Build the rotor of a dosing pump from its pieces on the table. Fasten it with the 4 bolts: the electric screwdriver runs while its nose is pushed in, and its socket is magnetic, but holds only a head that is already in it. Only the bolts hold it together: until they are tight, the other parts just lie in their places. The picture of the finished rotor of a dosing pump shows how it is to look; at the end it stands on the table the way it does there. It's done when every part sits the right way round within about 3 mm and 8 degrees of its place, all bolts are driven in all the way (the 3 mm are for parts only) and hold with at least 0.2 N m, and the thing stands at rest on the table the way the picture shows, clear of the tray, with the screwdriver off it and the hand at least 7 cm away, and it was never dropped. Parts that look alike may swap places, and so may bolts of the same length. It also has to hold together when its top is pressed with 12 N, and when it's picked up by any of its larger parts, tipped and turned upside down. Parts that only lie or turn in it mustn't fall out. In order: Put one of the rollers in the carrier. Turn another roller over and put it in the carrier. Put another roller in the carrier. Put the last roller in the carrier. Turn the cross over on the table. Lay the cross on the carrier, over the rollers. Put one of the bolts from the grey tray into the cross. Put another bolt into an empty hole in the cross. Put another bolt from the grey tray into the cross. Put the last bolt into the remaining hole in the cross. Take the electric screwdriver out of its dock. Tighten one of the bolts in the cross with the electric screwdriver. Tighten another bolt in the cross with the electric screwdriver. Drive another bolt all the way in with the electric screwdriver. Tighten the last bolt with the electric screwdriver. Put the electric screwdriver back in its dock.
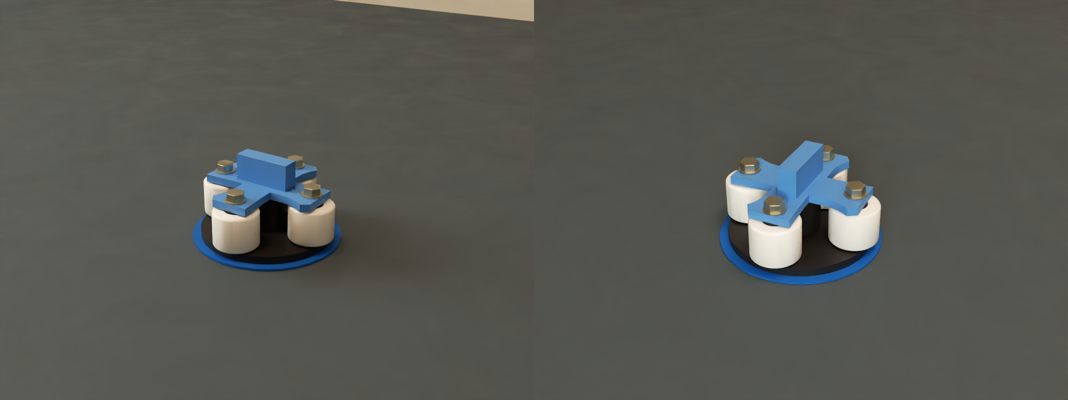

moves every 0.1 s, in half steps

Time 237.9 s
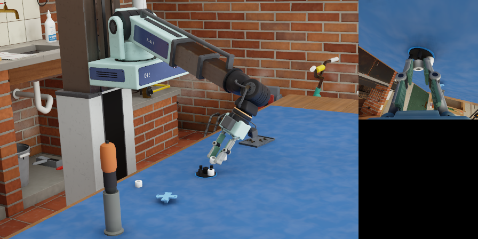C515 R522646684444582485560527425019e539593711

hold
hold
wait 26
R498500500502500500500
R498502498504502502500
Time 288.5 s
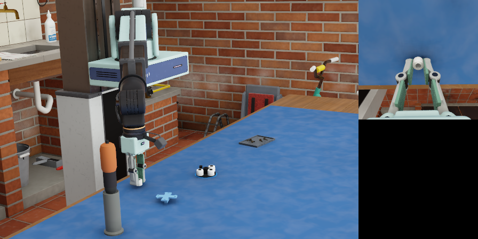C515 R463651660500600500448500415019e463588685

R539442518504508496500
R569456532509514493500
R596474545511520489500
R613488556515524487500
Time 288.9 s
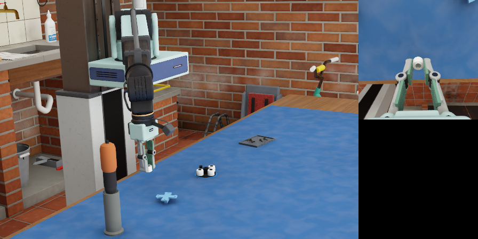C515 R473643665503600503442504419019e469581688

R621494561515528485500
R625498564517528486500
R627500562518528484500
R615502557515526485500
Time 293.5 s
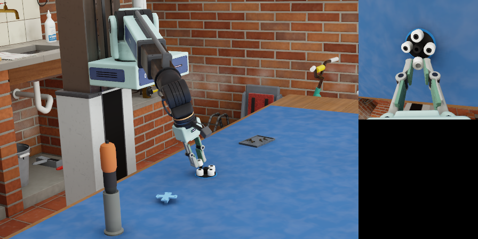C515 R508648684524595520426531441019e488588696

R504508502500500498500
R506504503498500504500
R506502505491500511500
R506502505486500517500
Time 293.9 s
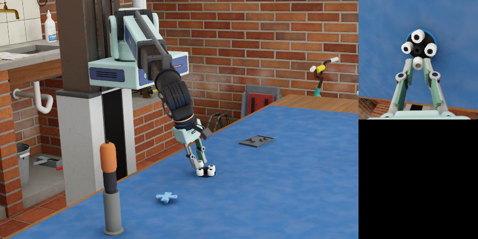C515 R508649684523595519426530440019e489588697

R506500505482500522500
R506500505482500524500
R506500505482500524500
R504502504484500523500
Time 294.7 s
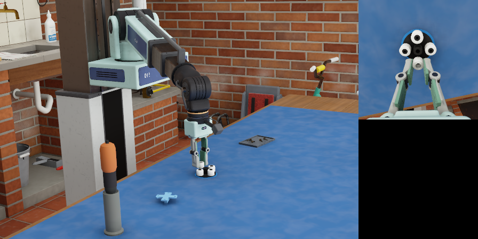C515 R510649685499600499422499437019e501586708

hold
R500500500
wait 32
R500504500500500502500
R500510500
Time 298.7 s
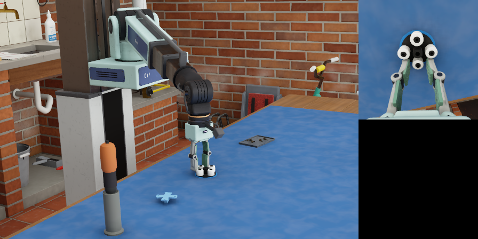C515 R510652685498600499422498438035e502589708

hold
hold
hold
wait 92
R500484500
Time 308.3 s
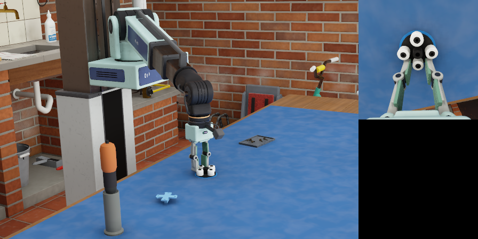C515 R510653685498600499422498438026e502589708

R500458500
R496440496498498498500
R493440491496496496500
R482456472493490487500
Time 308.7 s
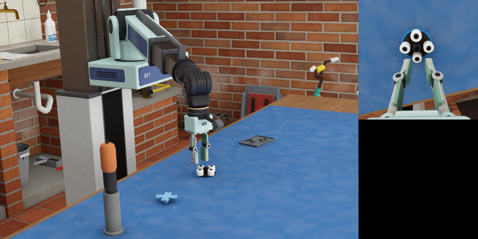C515 R509645684499600498423498437026e501582708

R468478449486484477507
R449494423479476464500
R434502406472468455500
R425504393468462449500
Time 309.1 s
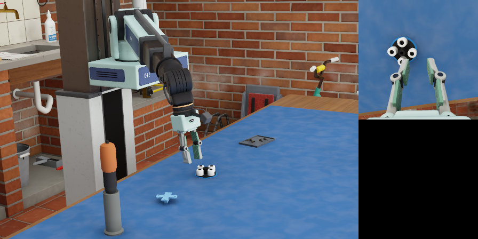C515 R502642673517598490431505428033e486581703

R422502386465460447500
R420500382463460444500
R418498382463460444500
R418498382463460444500
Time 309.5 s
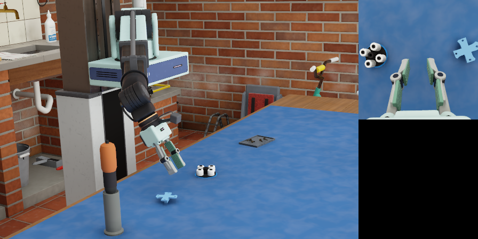C515 R490643654551584481452508412033e460589690

R418496384463460446500
R425500395466464451500
R438506412472470457500
R455520438481478470500
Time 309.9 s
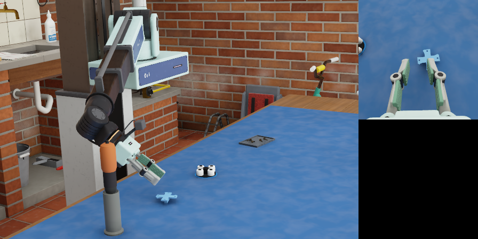C515 R477643635577561481474502403033e437601671

R475536466488488481500
R489538485495494491500
R496526496
hold
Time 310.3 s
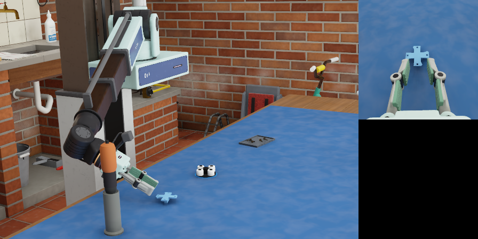C515 R474648631583553482480499402033e431609665

hold
hold
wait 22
R504508500
R510520499500502500500
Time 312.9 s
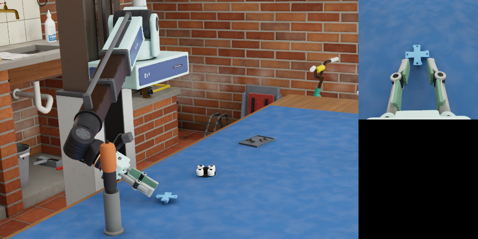C515 R474648631583554482480499402033e431610665

R516528497
R520528496
R516518497
R510510499
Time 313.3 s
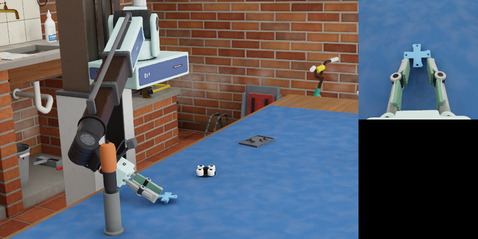C515 R477653630582554482479499402033e434614664

hold
R500502500500502500476
hold
hold
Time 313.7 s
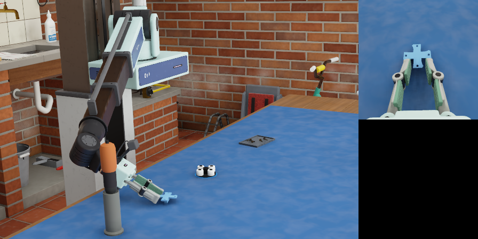C515 R478653630582554481478499402018e434614665

hold
hold
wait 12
R502490500503500510500
R504476500506500525500
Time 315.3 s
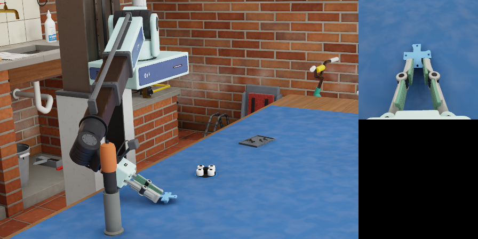C515 R478653630581556481478499402018e434613665

R508468499512498547500
R512466499516498566500
R514468497519500578500
R514470495518500584500
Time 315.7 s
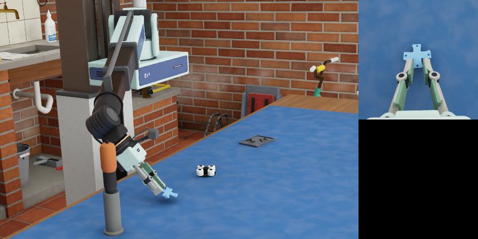C515 R480647630555583488479500402018e447597662

R512472495520500586500
R515476493520500586500
R517480493520500586500
R521484494520500586500
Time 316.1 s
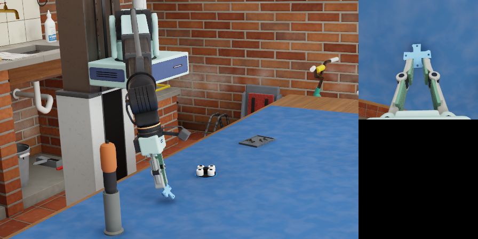C515 R482643630509600498479500402018e471583656

R520486496520500588500
R522490496520500588500
R520494496520500588500
R520504496520500586500
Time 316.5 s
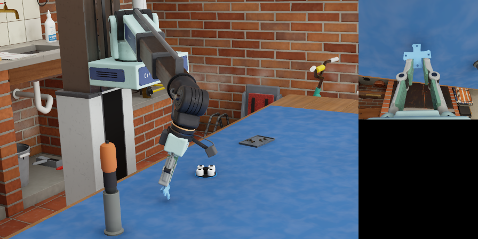C515 R485642629460591508480499402018e499584649

R516510497522500586500
R516514497521502582500
R518516496516502566500
R521520494510500541500
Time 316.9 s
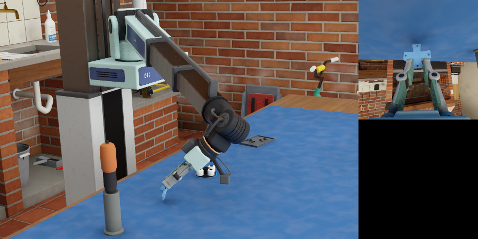C515 R488644628425564516479499402018e521599643

R525522494501500506500
R529520495495500471500
R529522495487500441500
R527526494483500422500
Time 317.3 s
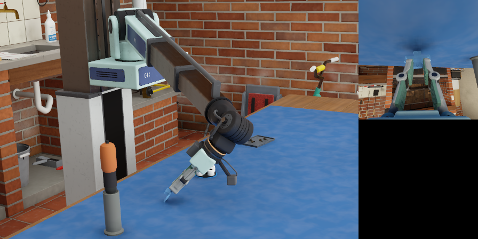C515 R493647627435575513479500402018e523600642

R525530494480500416500
R521534494480500412500
R514532495481500420500
R510528497484500432522
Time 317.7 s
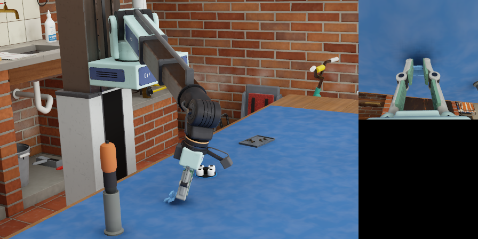C515 R496652627477597505479500402018e505592647

R506522497488500453500
R502514498492500473500
hold
hold
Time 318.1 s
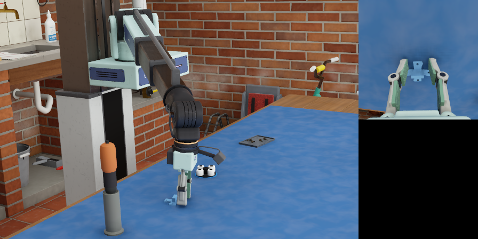C515 R497654626492600501479499402040e496592650

R500494500
R498484502500500498500
R490480503500500496500
R477484506499498494500
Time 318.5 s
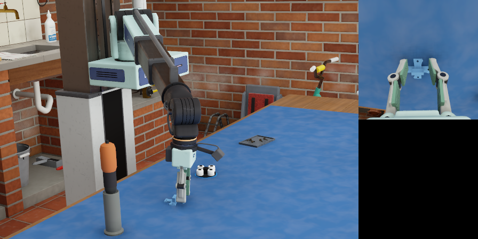C515 R496652626494600501479500402040e495590650

R469490509497498492500
R463492511497498490500
R469494509
R482496504499498494500
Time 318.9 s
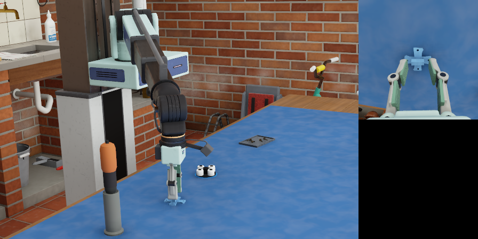C515 R490650628499600500480499402040e487589652

R494500501
hold
hold
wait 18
R500506500500504500500
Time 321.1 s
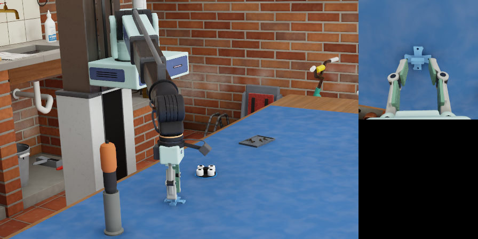C515 R490650628500600499481499402040e486588653

R500516500500506500476
R502520502500508500500
hold
hold
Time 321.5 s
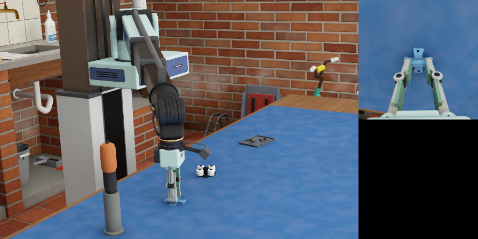C515 R490653628500600499477499403025e486591653

hold
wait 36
R498494500
R498472500
R500450504500502500500
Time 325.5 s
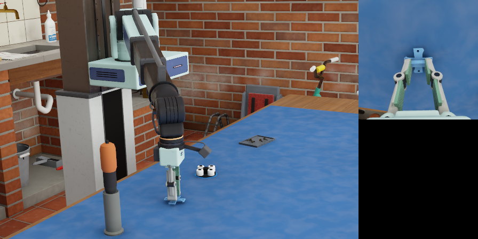C515 R490651628499600499477499403025e486590653

R508438519500508500500
R519444538500516500500
R534462567500526500500
R548478593500534500500
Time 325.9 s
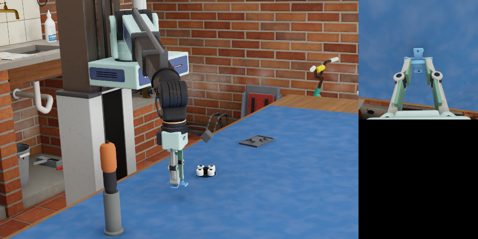C515 R493642636499600499467499405025e488581659

R558490612500540500500
R559494620500544500500
R559496622502546500500
R559498622502546500500
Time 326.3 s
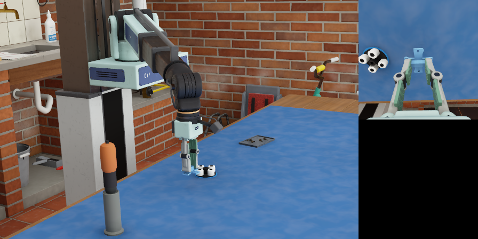C515 R503641656499600499445499417025e496580678

R557500622502546500500
R554502617500544500500
R545502600500538500500
R537508578500530500500
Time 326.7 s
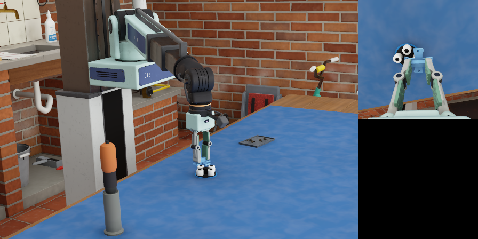C515 R511641675498600499426498433025e503580697

R526522549500518500500
R514532527500510500500
R505526511
hold
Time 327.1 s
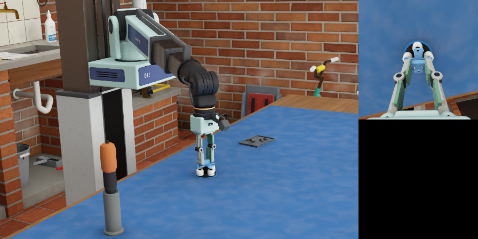C515 R514645680498600499422498438025e505583703

hold
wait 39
R500502502
R502504502500500498500
R502506502
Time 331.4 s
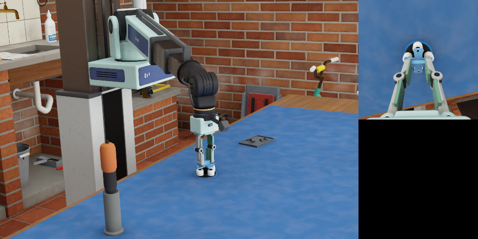C515 R514646680499600500422499438025e505583703

R502506500
R500506500
R500506500
hold
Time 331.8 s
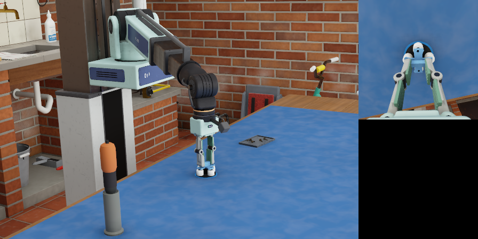C515 R514647680499600500422499438025e505584703

hold
hold
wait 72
R500500500500500500515
R500500500500500500508
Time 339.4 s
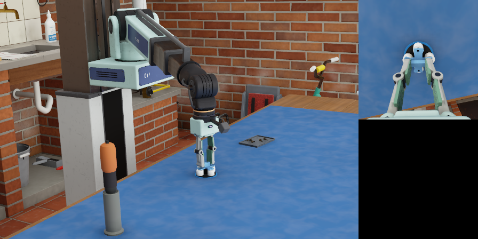C515 R514647680499600500422499438037e505584703

hold
hold
hold
R500486500
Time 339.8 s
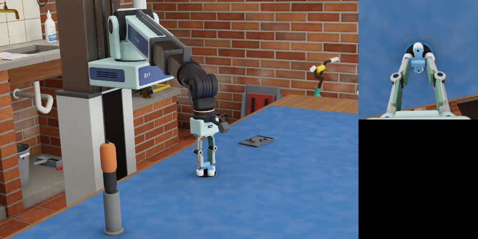C515 R514647680499600500422499438033e505584703

R500468500
R500450500
R498444500
R498458500
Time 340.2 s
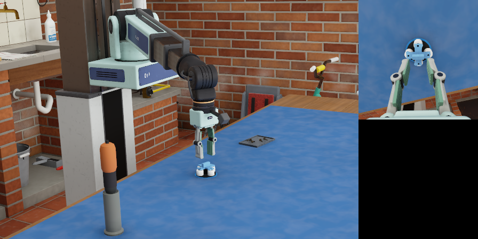C515 R514639680499600499422499438033e505579703

R498476500
hold
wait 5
B500501500
B500506500
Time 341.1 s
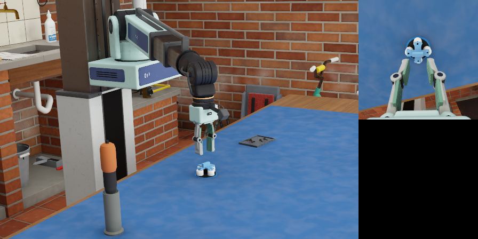C515 R513637680499600500422499438033e504576703

B500516500
B500528500
B499539500
B499548499
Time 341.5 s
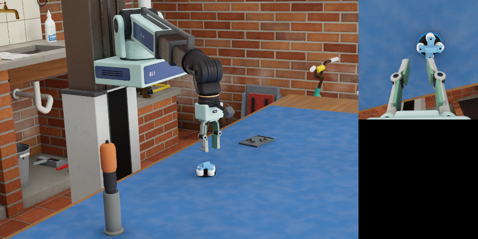C515 R519637689499600500422499438033e510576712

B500555499
B500561499
B499566500
B499569499
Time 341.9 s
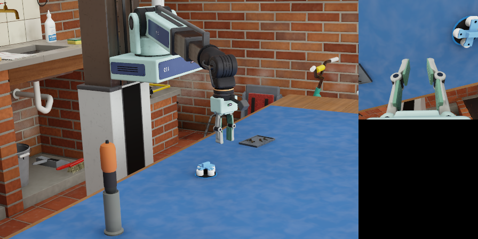C515 R532637710499600500422499438033e523576733

B499569499
B499568499
B499565500
B499561500
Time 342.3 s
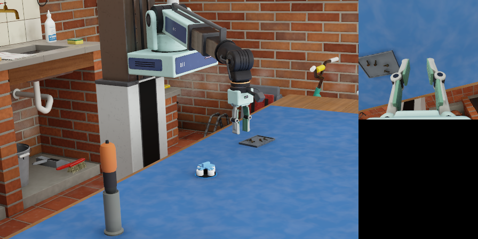C515 R548637734499600499422499438033e539576757

B499555499
B500547499
B500537500
B499527500
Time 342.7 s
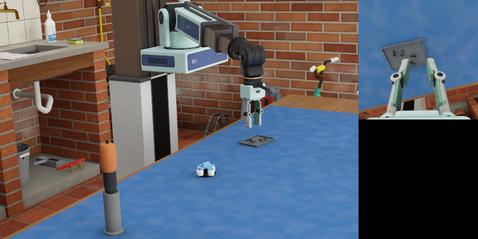C515 R559637751499600499422499438033e550576774

B499516500
hold
hold
hold
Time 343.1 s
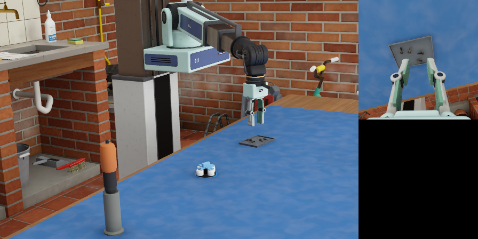C515 R561637754499600499421499438033e552576778

hold
hold
hold
hold
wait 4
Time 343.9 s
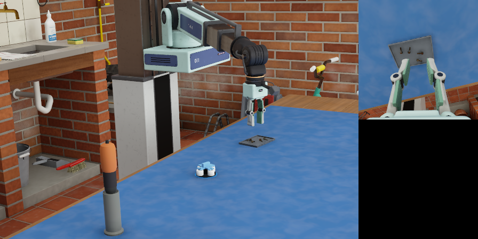C515 R561637754499600500421499438033e552576778

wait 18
R500500500500492502500
R502502502497478506500
R502502502493460513500
R502504502490442519500
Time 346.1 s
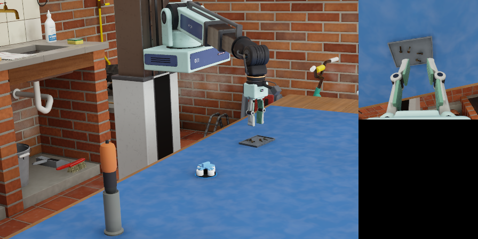C515 R561638754496600498428496430033e553576779

R504504504488428523482
R504504504488420525500
R506504505488418525500
R506504505488418525500
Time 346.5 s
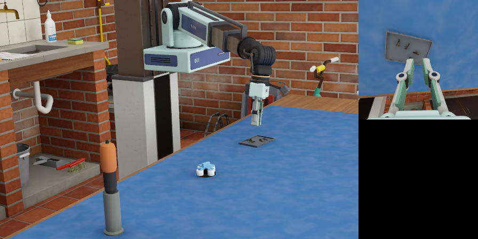C515 R562638755486598487466483408013e559578785

R506504505488418525500
R506504503488418525500
R506504503488418525500
R506504505488418525500
